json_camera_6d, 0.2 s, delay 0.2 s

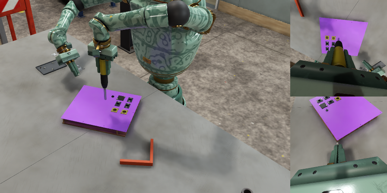R -353 -118 1549, 46 89 9, -60 38 -70, 2. L -173 -109 1261, -4 78 63, -93 -26 27, 30. Base. Camera 972, 4 -78 -63
{"right": {"position": [-0.353, -0.118, 1.549], "rotation": [0.656, -0.263, -0.707, -0.601, 0.384, -0.701], "gripper": 0.002}, "left": {"position": [-0.173, -0.109, 1.261], "rotation": [-0.377, 0.572, -0.728, -0.925, -0.263, 0.273], "gripper": 0.030}, "base": [0.000, 0.000, 0.000]}

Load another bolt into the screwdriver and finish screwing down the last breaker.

{"right": {"position": [-0.297, -0.073, 1.488], "rotation": [0.483, -0.450, -0.751, -0.658, 0.379, -0.650], "gripper": 0.000}, "left": {"position": [-0.173, -0.109, 1.261], "rotation": [-0.377, 0.573, -0.728, -0.926, -0.263, 0.272], "gripper": 0.020}, "base": [0.000, 0.000, 0.000]}
